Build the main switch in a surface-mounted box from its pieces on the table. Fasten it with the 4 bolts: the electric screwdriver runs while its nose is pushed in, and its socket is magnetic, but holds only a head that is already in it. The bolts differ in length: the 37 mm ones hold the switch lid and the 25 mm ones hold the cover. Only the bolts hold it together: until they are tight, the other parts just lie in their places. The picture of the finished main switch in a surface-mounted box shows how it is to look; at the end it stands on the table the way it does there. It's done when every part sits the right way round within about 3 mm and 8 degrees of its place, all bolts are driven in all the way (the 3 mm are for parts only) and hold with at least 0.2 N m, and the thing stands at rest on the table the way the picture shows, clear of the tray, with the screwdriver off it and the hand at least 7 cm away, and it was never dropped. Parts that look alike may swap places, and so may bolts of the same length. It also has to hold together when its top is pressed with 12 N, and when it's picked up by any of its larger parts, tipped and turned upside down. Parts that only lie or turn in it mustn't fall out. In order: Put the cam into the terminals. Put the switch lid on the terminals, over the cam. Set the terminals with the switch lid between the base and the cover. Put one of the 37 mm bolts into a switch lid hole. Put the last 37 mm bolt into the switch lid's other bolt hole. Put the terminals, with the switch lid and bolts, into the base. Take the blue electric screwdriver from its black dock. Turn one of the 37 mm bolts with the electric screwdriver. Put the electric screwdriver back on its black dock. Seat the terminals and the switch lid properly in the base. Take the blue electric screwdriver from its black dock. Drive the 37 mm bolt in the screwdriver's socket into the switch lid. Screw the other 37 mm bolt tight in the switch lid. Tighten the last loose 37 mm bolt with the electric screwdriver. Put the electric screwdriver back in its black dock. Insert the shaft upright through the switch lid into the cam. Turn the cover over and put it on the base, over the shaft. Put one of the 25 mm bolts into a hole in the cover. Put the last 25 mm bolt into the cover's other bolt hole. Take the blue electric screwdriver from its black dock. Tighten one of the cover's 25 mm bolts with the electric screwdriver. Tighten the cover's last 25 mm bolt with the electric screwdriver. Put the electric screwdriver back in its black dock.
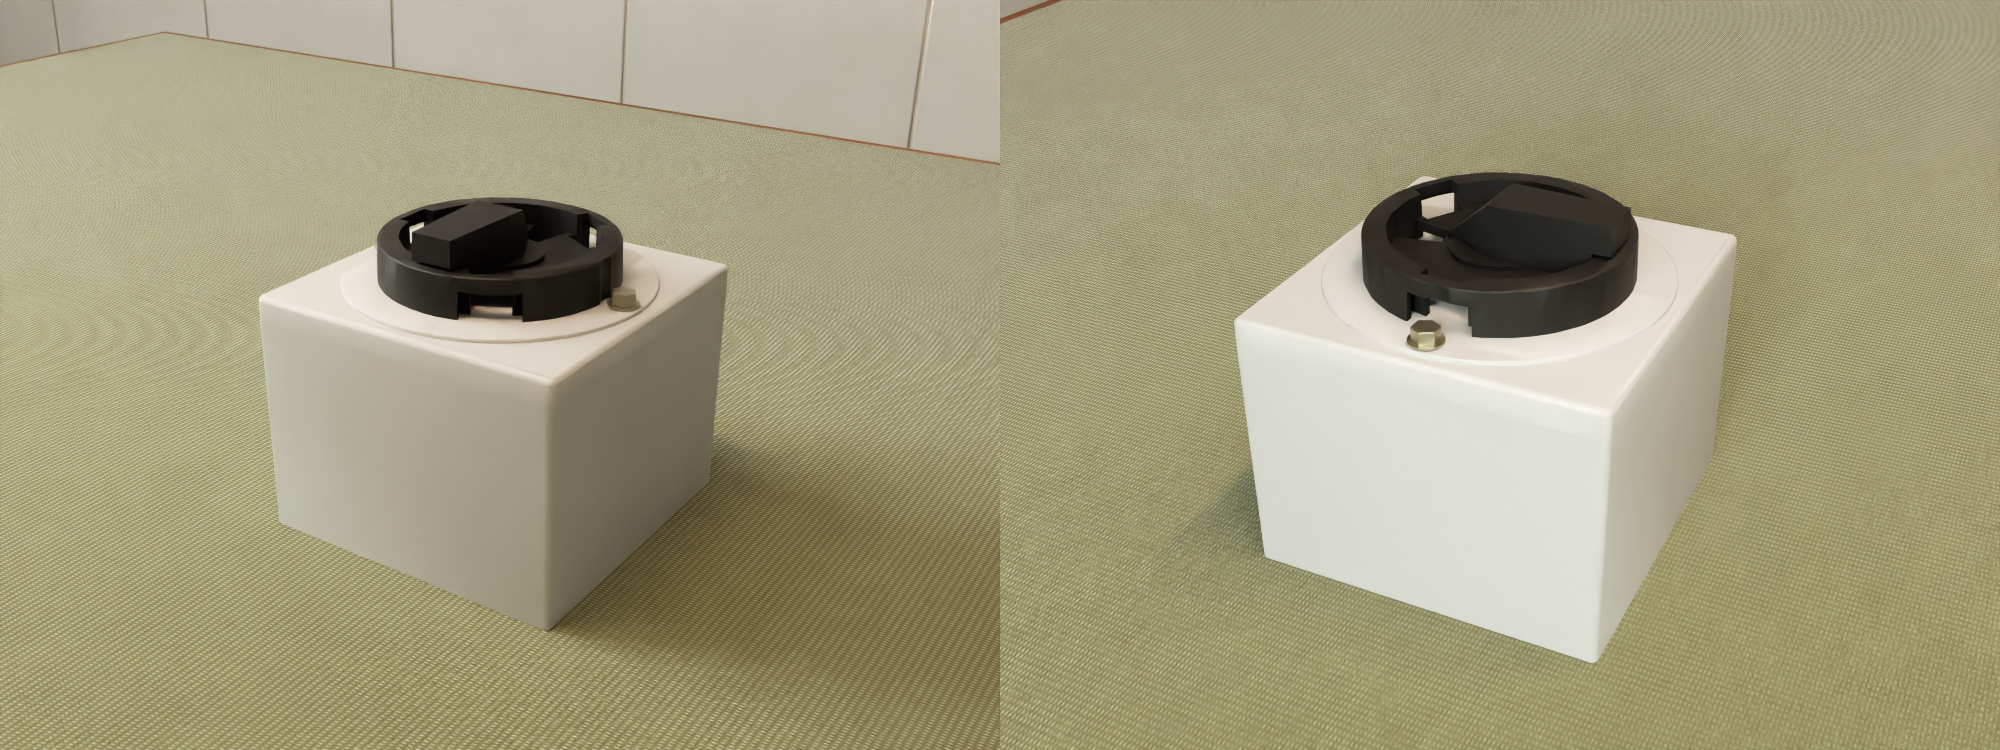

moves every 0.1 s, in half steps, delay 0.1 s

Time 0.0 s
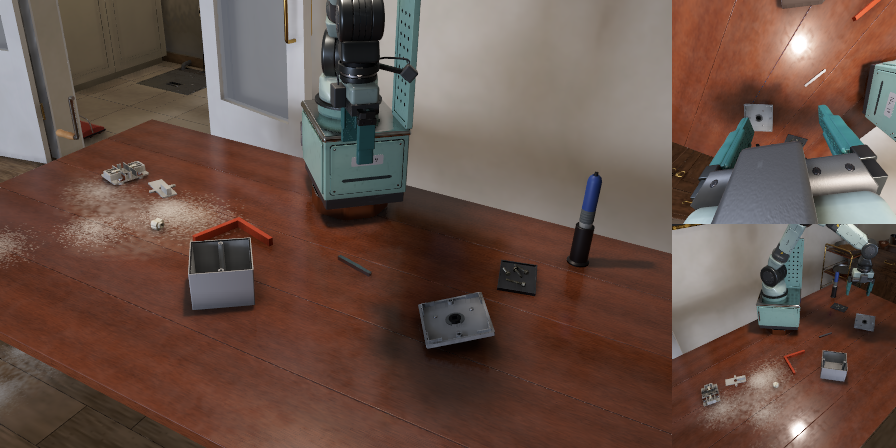C528 R511618538500600500474500597094e502525611

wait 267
R497500501
R481494512501490503500
R459488525504478506460
R436494541509462510460
R421506548512450513460
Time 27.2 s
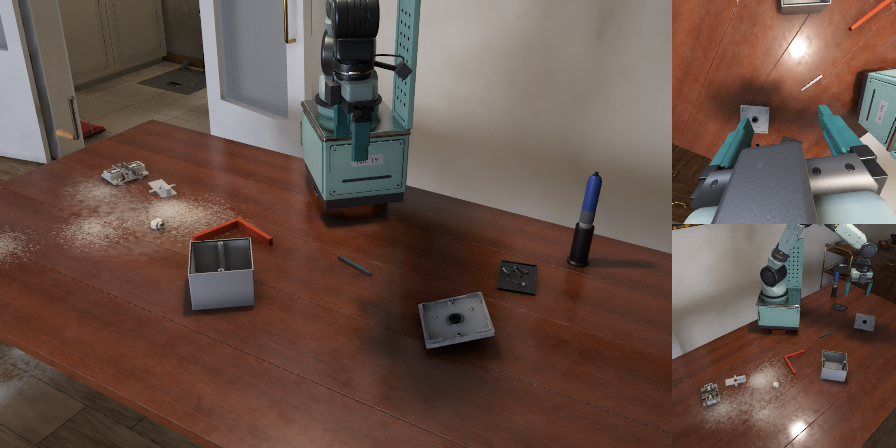C528 R507617540498600501467498594092e501524613

R412516553512446513500
R407522555514444514500
R407526555517448513500
R405528557517450511500
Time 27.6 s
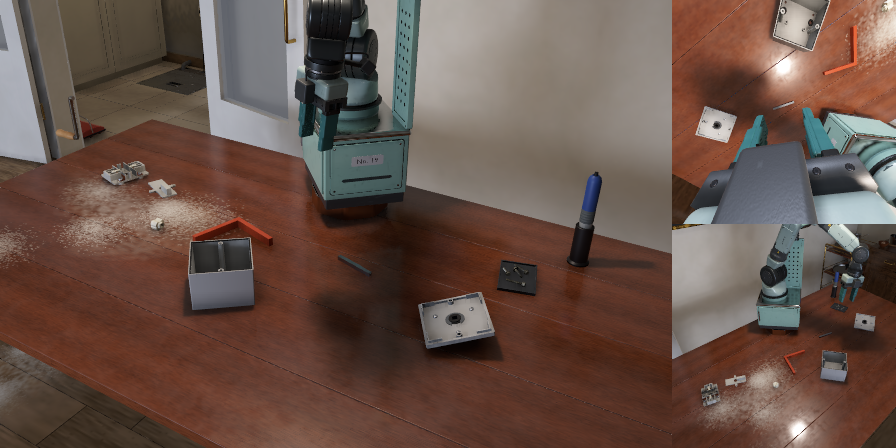C528 R487621553486599508432484571052e497522619

R409530556518452509500
R412534555518454509500
R412538555518454509500
R412538553519456507500
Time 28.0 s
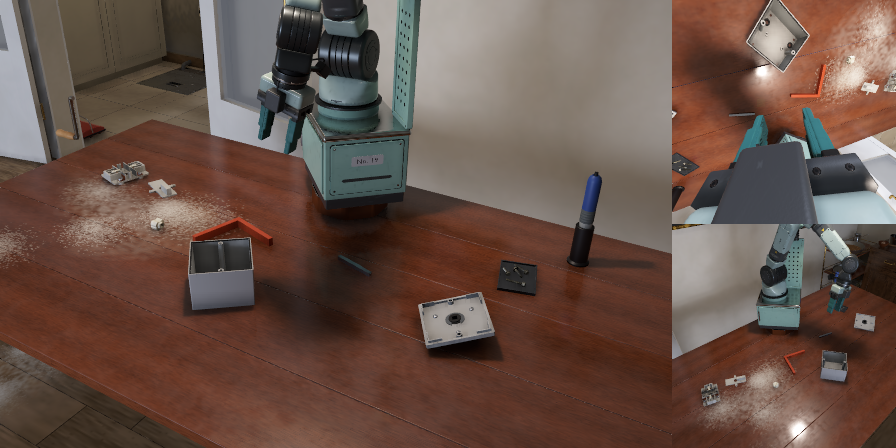C528 R468627564476596514414472542052e492522620

R412540553521456506500
R415542552521456506500
R415544552523456506500
R415544552523458506500
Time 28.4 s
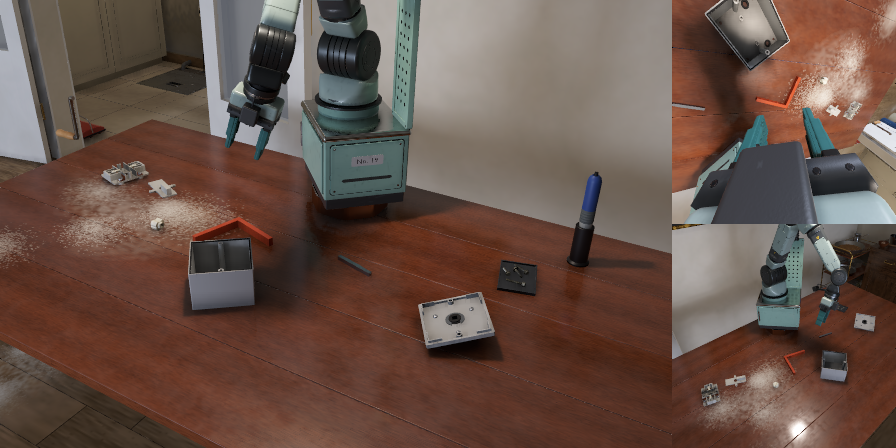C528 R452635574468593519407466512052e488523619

R415548552524460504500
R416552550524460504500
R416554550526460503500
R421556548528460504500
